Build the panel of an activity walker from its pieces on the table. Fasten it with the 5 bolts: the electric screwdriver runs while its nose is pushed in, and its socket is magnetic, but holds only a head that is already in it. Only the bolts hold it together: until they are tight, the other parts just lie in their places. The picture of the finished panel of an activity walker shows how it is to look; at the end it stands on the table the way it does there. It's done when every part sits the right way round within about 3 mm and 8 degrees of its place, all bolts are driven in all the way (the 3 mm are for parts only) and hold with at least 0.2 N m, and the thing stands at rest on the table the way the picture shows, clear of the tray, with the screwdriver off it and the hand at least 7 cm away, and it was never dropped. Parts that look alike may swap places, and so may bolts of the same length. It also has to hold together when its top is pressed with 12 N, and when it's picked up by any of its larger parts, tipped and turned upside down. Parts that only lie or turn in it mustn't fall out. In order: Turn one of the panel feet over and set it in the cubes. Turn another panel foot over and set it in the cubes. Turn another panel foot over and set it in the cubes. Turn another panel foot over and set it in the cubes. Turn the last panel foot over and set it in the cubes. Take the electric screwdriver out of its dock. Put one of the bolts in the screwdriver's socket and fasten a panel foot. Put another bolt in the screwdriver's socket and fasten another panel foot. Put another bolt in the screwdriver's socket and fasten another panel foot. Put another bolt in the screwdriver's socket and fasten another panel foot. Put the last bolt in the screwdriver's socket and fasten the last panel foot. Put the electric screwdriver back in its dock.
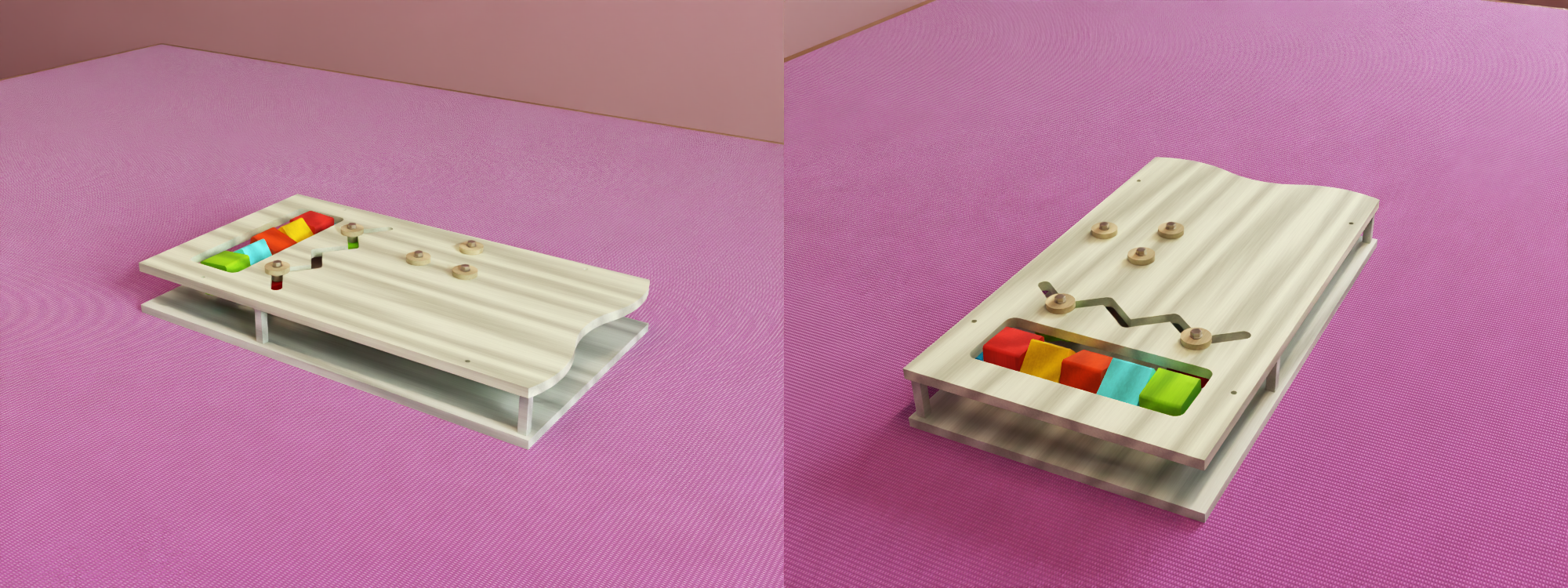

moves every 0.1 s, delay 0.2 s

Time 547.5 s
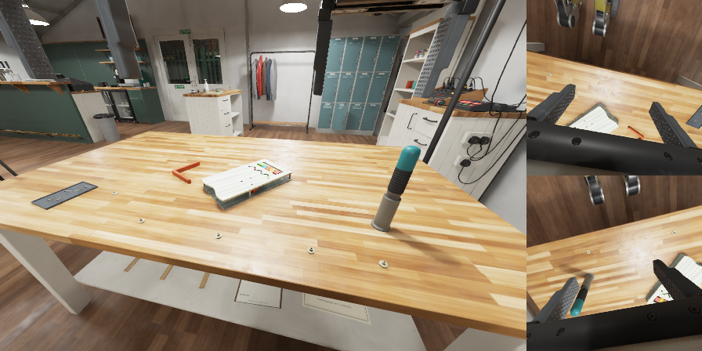C528 R531505312500600500402500520110e576484266 L449500307500600500402500521110e403478262 E512528

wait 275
R500501500 L500501500
Re505495501 Le496495500
hold
Re508490501 Le493491500
Re509489501 Le492490501
Re510487502 Le492487501
Re509488502 Le492488501
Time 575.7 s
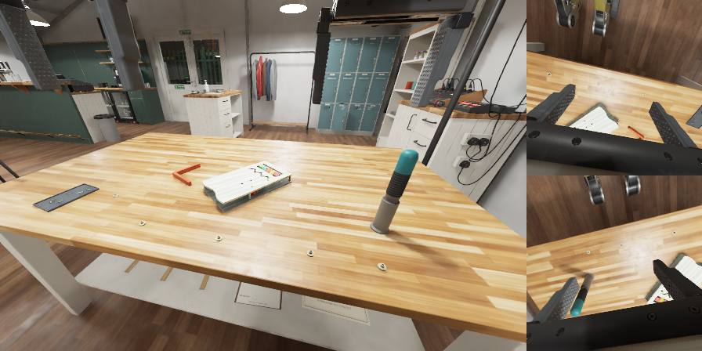C528 R531510312500600500402500520110e579484266 L449505307500600500402500521110e401479263 E512528

Re509487502 Le492487501
Re509486502 Le492487501
Re509486502 Le492486501
Re508485502 Le493486502
Re508485502 Le493486502
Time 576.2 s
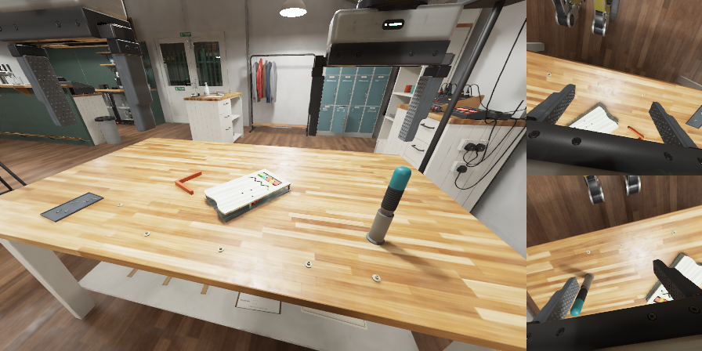C528 R531521312500600500402500520110e584488267 L449516307500600500402500521110e397483263 E512528

Re507486502 Le493486502
Re506486502 Le494486502
Re506487502 Le495487502
Re505489502 Le495488502
Re504490502 Le496489502
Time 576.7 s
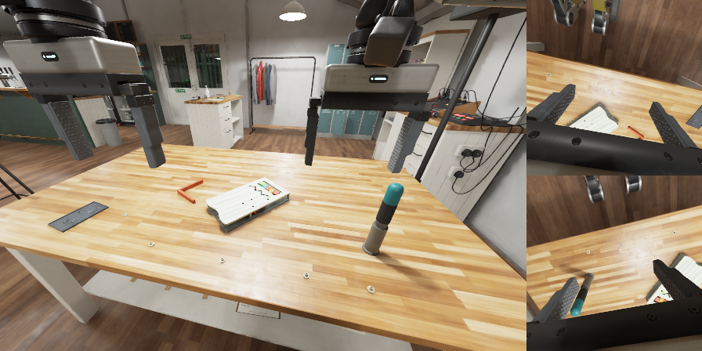C528 R531531312500600500402500520110e587492268 L449526307500600500402500521110e394487264 E512528

R500499500 L500499500
Re503493501 Le497492502
hold
hold
hold
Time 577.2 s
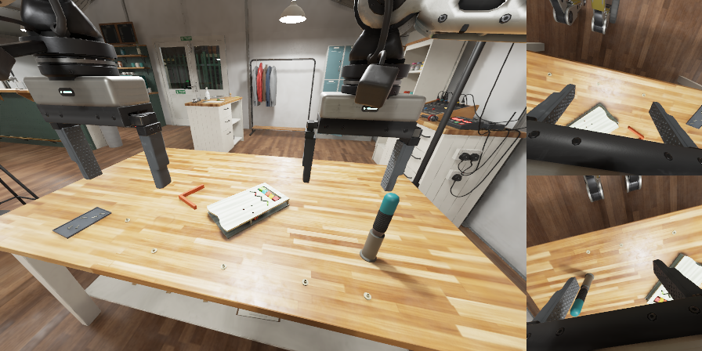C528 R531539312500600500402500520110e589495269 L449534307500600500402500521110e392490265 E512528

hold
hold
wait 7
E498504
E487523
E472551
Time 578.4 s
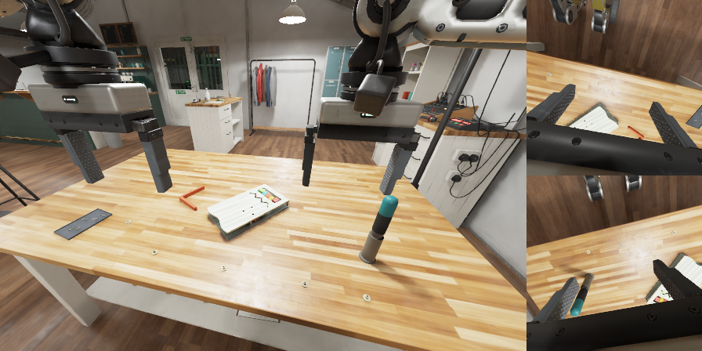C528 R531539312500600500402500520110e589495269 L449534307500600500402500521110e392490265 E512528

E459575
E457579
E467560
hold
hold
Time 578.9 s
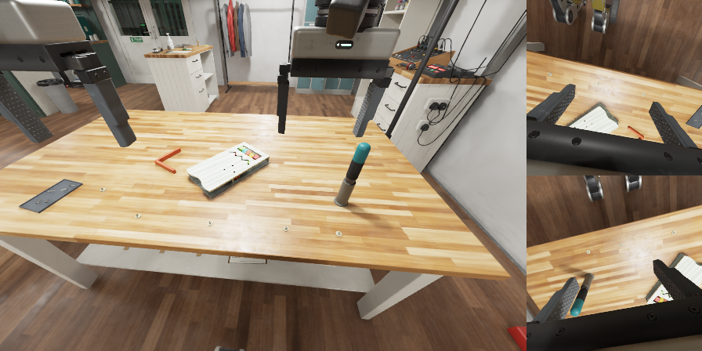C545 R517533319500600500400500504110e581489286 L437528300500600500400500505110e387484250 E503545

hold
hold
hold
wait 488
L498500500500499500500
L496500501501497499500
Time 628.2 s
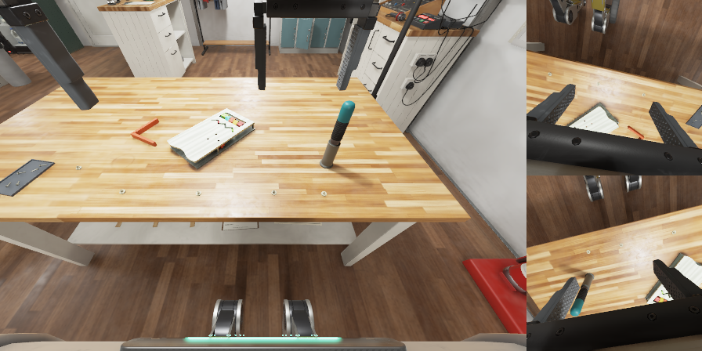C550 R513531320500600500400500500110e578487290 L434526298500600500400500500110e386482246 E500550

L493500501501494499500
L490500501501492499500e496503492
L487500502502490498500
L484500502502488497500e493506487
L481501501502486496500
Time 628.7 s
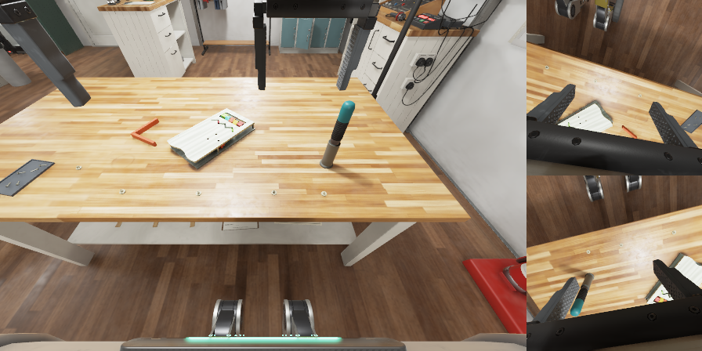C550 R513531320500600500400500500110e578487290 L431526299502600501400502491110e385483244 E500550

L480502501502484496500e491510485
L478504501501483495500e492511484
L477505501501482494500
L477507501501481493500e489518485
L477510501501480493500e490518485
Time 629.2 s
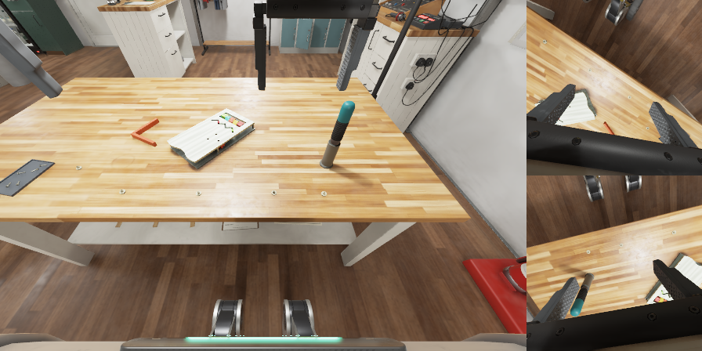C550 R513531320499600500400499500110e578487290 L419528300510599507409512460110e379491235 E500550

L479512501500479492500e490521486
L481515501499479491500
L483517502498480490500e490526492
L486520503497481490500
L490522505496482490500e492528498
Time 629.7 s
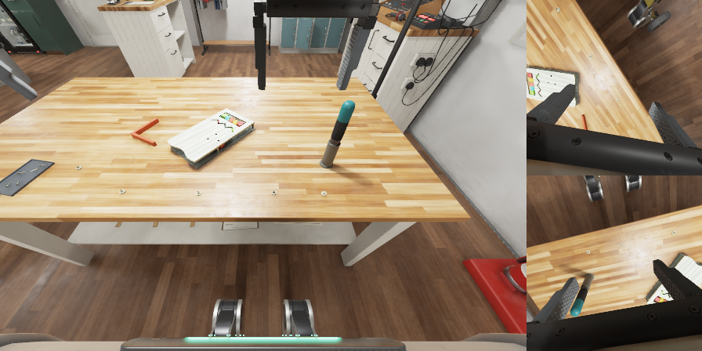C550 R513531320499600500400499500110e578487290 L409534300522597512431524432110e374501229 E500550

L495524507495483490500e492530503
L499525509494484490500e493530507
L504525510494486490500e494528510
L509525512493488492500e496527514
L513524513492489493500
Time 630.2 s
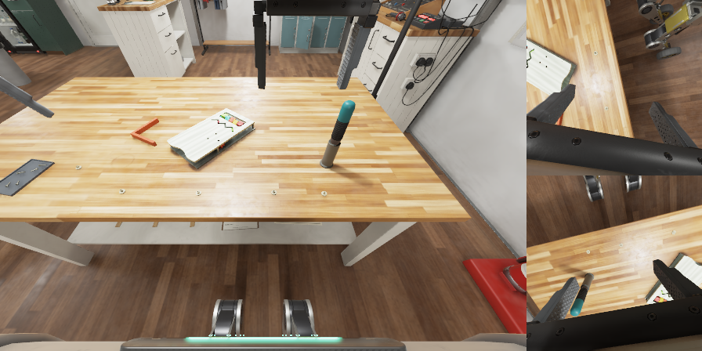C550 R513531320499600500400499500110e578487290 L405546304536592513462527412110e370516230 E500550

L516524514491490494500
L519521515492491496500e501519524
L522519515492492498500e502513526
Re500501500 L523517514492493500500e504507526
L523516514492494502500e505504528
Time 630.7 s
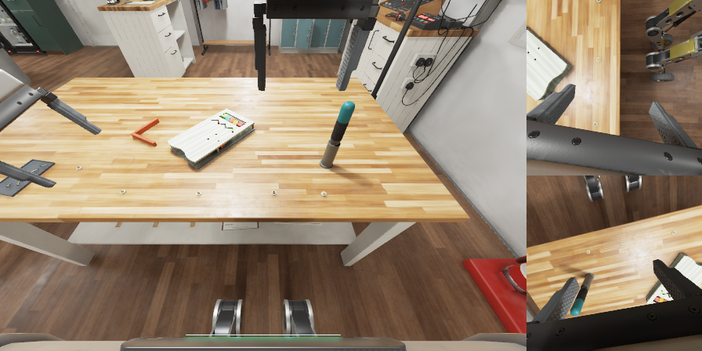C550 R513533320500600500400500500110e579488290 L415562312544589506483515402110e369532243 E500550

Re499505499 L524512515492494504500e506499532
L522509514493495505500e507493529
L518510511494494507500e507494525
Re499501499 L515508511495494508500e508489524
L512508510497495509500e508488521
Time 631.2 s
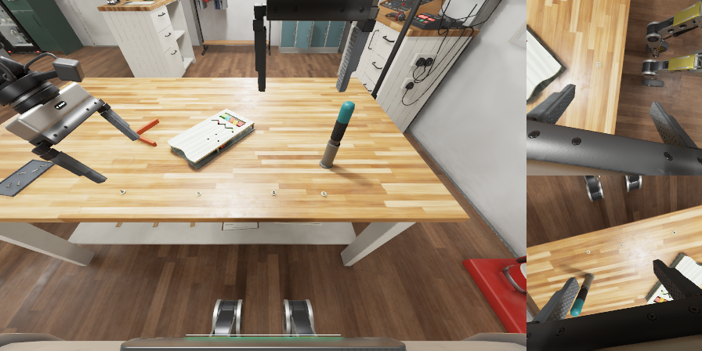C550 R513533320500600500400500500110e579488290 L426568319537593498493501400110e372531258 E500550

L509505510498495509500e508487519
Re500500500 L507504508498495510500e509484517
L503504507499494510500e509484515
L500501508500494510500e508486512
L499499507500494509500e508484511
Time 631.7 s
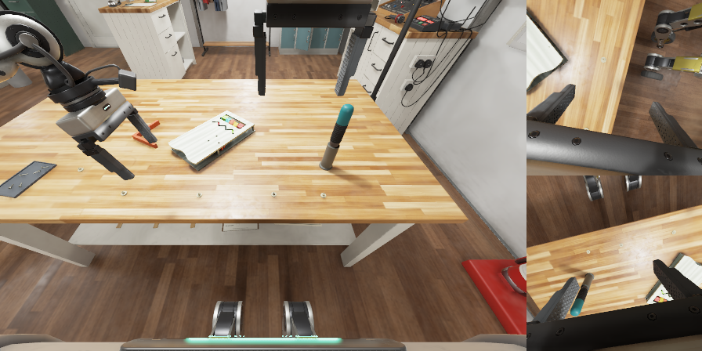C550 R513533320500600500400500500110e579487291 L431571324522598497503496400110e376524267 E500550

L498500506500495509500e508485509
L497500505501496508500e507486507
L496499505501496507500
L496498504501496506500e505490504
L497499503501497504500
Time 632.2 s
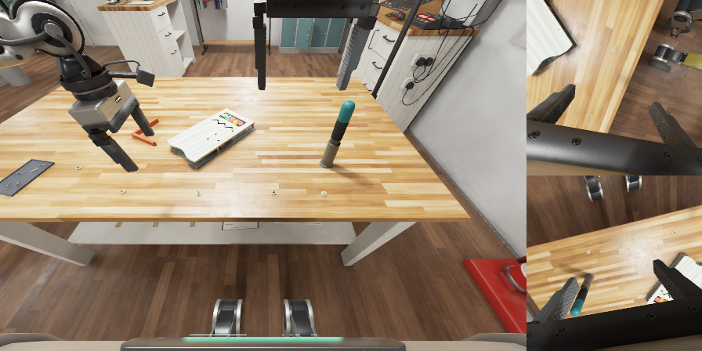C550 R513531320500600500400500500110e578488290 L430570327506600499513498401110e380516272 E500550

L498499502501498503500
Le502495501
L499500500
hold
hold
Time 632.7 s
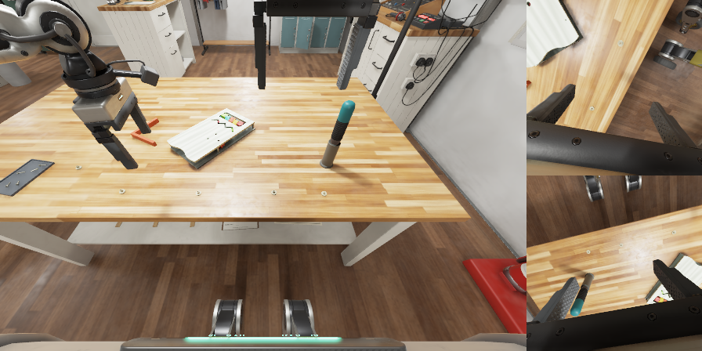C550 R513531320500600500400500500110e578487290 L428569328500600500517500401110e382512273 E500550

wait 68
R501501500500501500500 L501500500
R505504500500504500500 L506502501
R511510499500509500500 L513505501500500500490
R521519499500517500500 L524509501
R529527499500524500500 L533513502500500501491
R535533498500529500500e531509488 L541517503
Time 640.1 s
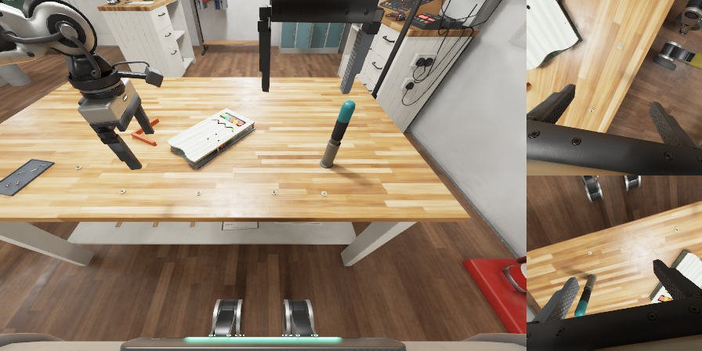C550 R517534320500600500400500510110e583489289 L432570328500600500517500401100e384512276 E500550

R537537498500531500500 L545519503500500500490
R539538498500532500500 L546519503
R539538498500532500500 L547518503500500499491e531501527
R539537498500532500500 L547518502
R538537498500532500500 L547517501500500500490
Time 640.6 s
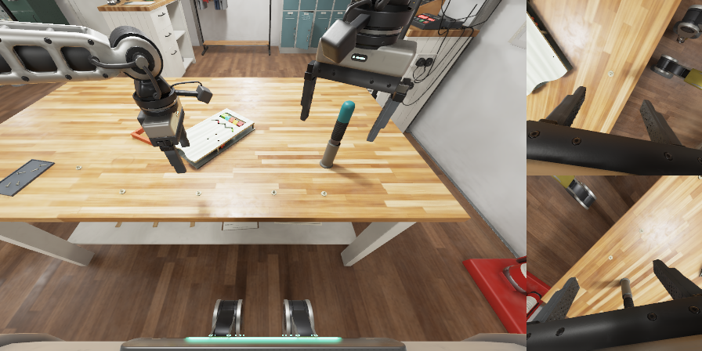C550 R534551319500600500417500556110e597494284 L452579330499600500517500401081e395512288 E500550

R537538498500533500500e523517483 L549516502
R536538497500533500500 L550516502500500500491
R537536497500532500500 L549517502
R538535496500531500500 L547517502501500499490
R536534496500529500500e520527481 L546517502501500499500e542509512
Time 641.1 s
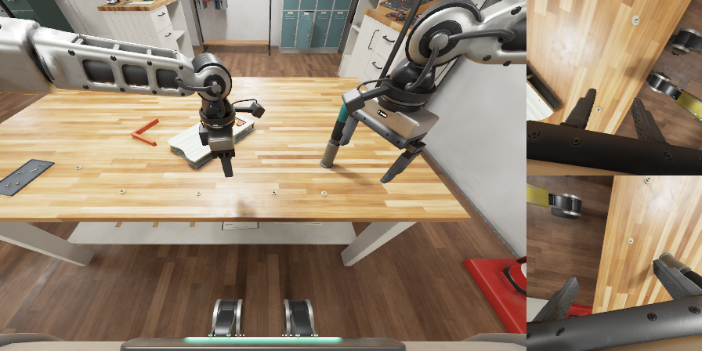C550 R554571318499600500464499593110e611504275 L478588331499600499517499401053e416515301 E500550

R532530495500526499500 L543517502500500500494
R523521497500519499500 L537520501500500500500
R514513498500511500500 L528523500
R506505499500505500500 L518525500
R502501500 L510526500
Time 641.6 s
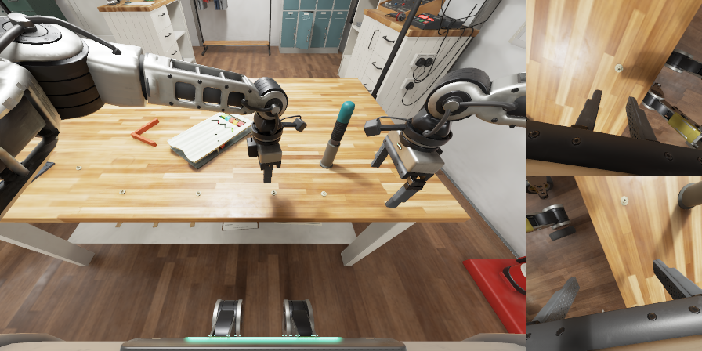C550 R572589316500600500515500599110e620516265 L503599331499600499517499402037e441523308 E500550

L504521500
L500515500500500500503
hold
L500502500501500500496
hold
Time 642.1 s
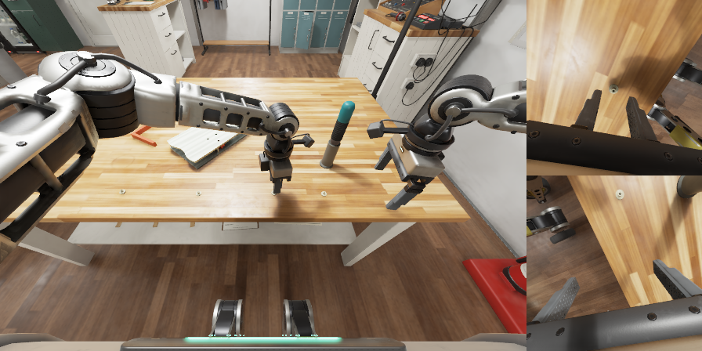C550 R573589316500600500517500598110e621517264 L507610331499600499517499402040e445529308 E500550

hold
hold
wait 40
L499502500500500500489
L499507500
L499511500500500500490
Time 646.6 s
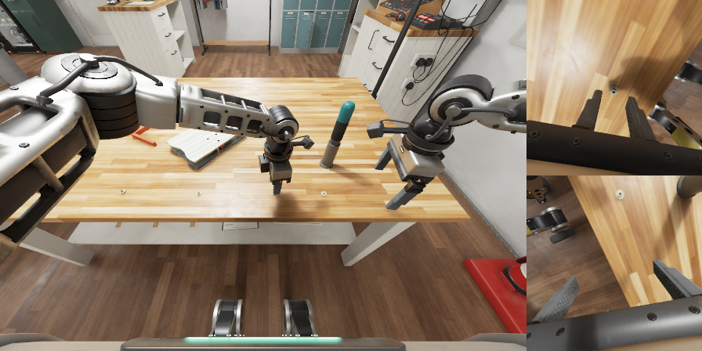C550 R573589316500600500517500598110e621517264 L507610331499600500517500402036e445529308 E500550

L499513500
L500513500500500500497
L500511500
L500509500
hold
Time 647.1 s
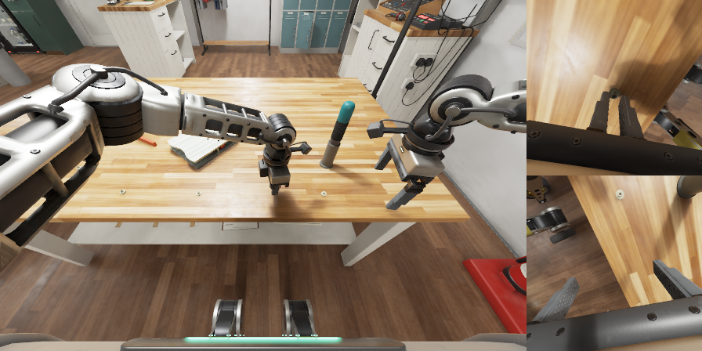C550 R573589316500600500517500598110e621517264 L507615331499600500518500402015e445532308 E500550

L500502500
L500500500500500500485
hold
hold
hold
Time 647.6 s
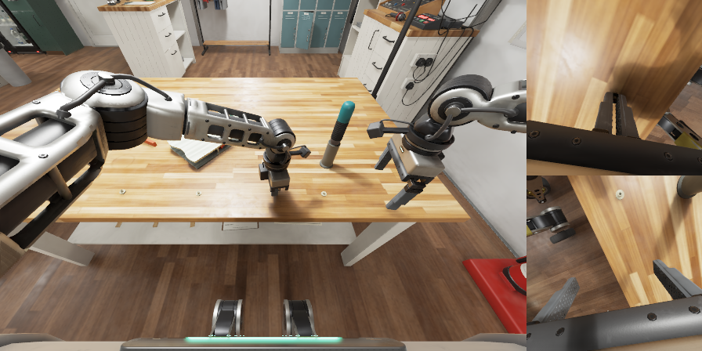C550 R573589316500600500517500598110e621517264 L507618331499600500517500402007e446534308 E500550

hold
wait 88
R500500500500500500497
R497500500500500502507 L500497501
R494500500501500505493 L500491501
R487500501501499510500 L500480501500500499500
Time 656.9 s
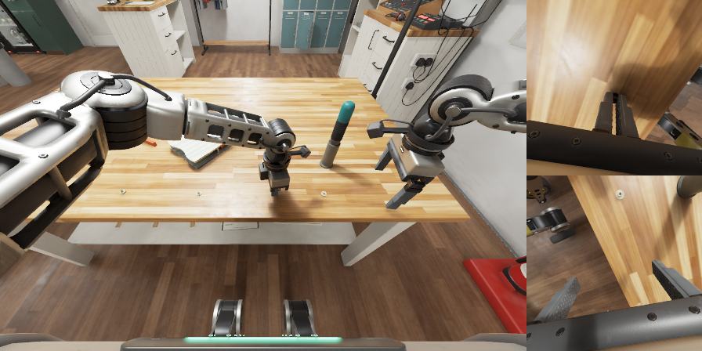C550 R573589316500600500517500598107e621517264 L507618331499600500517500402007e446534308 E500550

R480500502501498516486 L501469501
R472500503502498522500 L502463500500501493500
R466500503503498528488 L504462497501501484500
R462499503503498530500 L505470495502502475500
R461498503503497531489 L507481493502503468500
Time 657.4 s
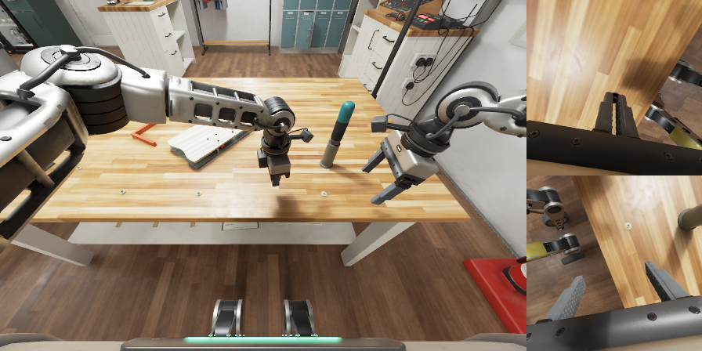C550 R560589317466594503514502599076e623521261 L508602331511599501516499401007e437526308 E500550

R462498503502497532500 L507489491502504464500e443523485
R463498504502497532488e499516504 L507491490502503463500
R464496505503497531500 L507490490503503463500
R464493505504498531489 L506488490503503463500
R466496503503498531500 L504489490503503464500
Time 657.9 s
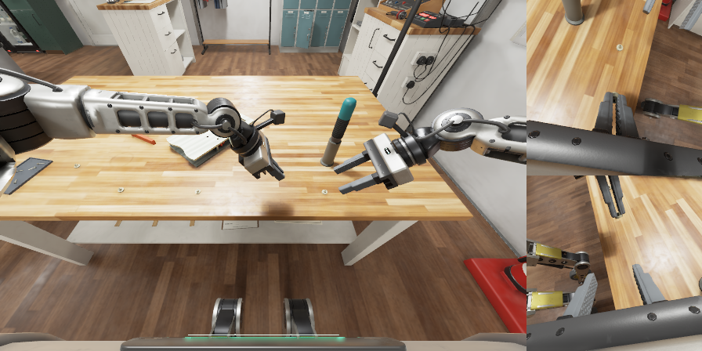C550 R542587319424565503507504600054e623527260 L511593327563578503510496401007e413532302 E500550

R468496503502498530500 L503488492503503465500
R470497503502498527492 L501489493503503466500
R474496503503498524500 L499490493502503468500
R480496502502499520500 L499491494502502473500
R487497500501499514500 L500494495502501481500
